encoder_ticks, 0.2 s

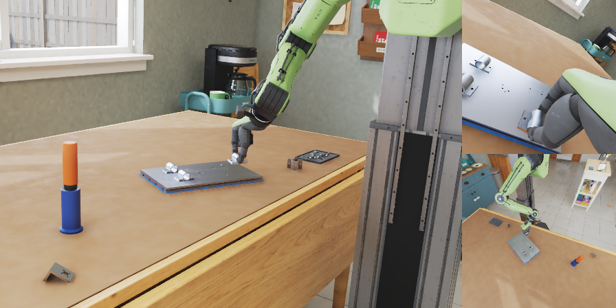R joints -45 38 117 -102 146, 104 -432 80, 0 -12 -99, -56 -82 10, 5, tips 15 32 124, 16 60 125, 6 45 63, -10 43 56. Torso joints 818. Base. Camera 1350 335 466, -82 -52 -25, -55 84 5
1541,2480,3385,888,3706,5,15,32,124,16,60,125,6,45,63,-10,43,56,818,0,0,2048

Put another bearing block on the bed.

1517,2494,3357,945,3700,0,17,45,120,18,44,120,6,45,63,-10,43,56,818,0,0,2048
